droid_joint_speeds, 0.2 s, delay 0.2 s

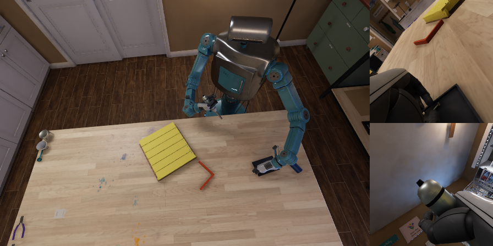R joints 45 4 -36 77 147 -79 -1, 391 37 310, -87 31 38, 46 75 46, 0, tips 35 64 103, 20 37 69, 5 36 68. L joints 24 54 -5 76 81 -59 -45, 522 479 2, 5 -3 -100, -88 48 -6, 3, tips 17 -34 107, 18 -60 108, 6 -43 74. Torso joints 236. Base. Camera 955 301 1157, -32 -32 -89, -62 78 -6

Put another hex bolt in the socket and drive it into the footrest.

[0.00, 0.00, 0.00, 0.00, 0.00, 0.00, 0.00, 1.00, 0.000, 0.000, 0.000, 0.000, 0.000, 0.000, 0.000, 0.000, 0.000, 0.00, -0.01, 0.00, -0.02, 0.01, 0.01, -0.03, 1.00, 0.003, -0.011, -0.003, 0.001, 0.016, -0.004, 0.000, 0.000, -0.011, 0.000, 0.000, 0.000, 0.00]
